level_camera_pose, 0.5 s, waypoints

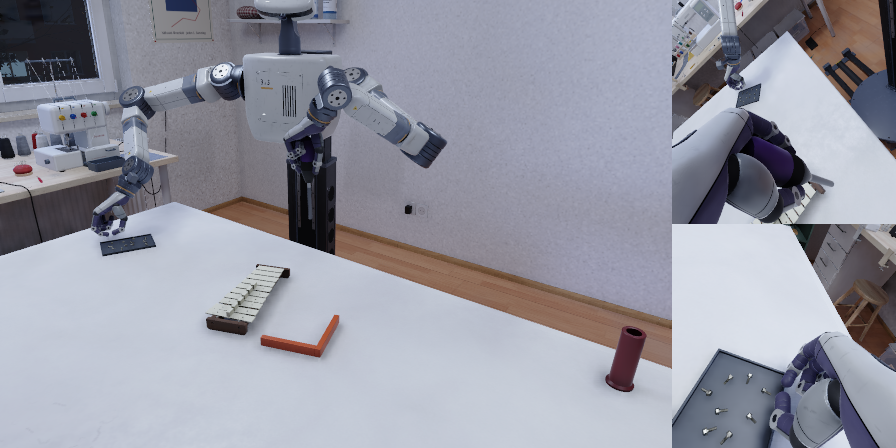R -679 599 1340, 13 95 -29, -92 0 -40, 0, tips 17 36 106, 18 58 108, 6 44 74, -10 40 66, -21 39 60. L -69 327 1167, 4 100 -3, 81 -5 -59, 28, tips 16 -22 124, 24 -66 125, 7 -64 125, -10 -43 56, -22 -41 51. Base. Camera 617, 0 38 93, 100 -1 0
R330650585513595471408500460000t500500500i500500500m500500500r500500500l500500500 L483582542504600497581495441028t500500500i500500500m500500500r500500500l500500500 B500500500

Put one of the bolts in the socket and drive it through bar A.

R330650585512595471408500460000 L483581542504600497581495441013t503468489i498516495m499517492l501500501
